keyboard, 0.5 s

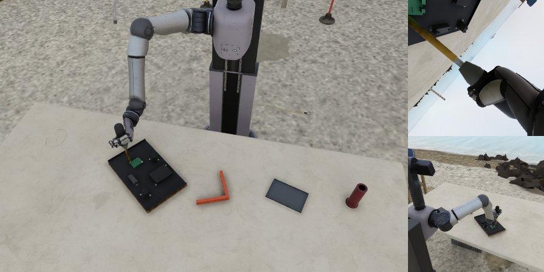R -363 945 776, -78 20 -60, 61 -2 -80, 0, tips 13 34 101, 17 38 104, 4 34 101, -11 39 102. Base. Camera 1125, -1 76 65, 100 1 0

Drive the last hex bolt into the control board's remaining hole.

> f2 s1
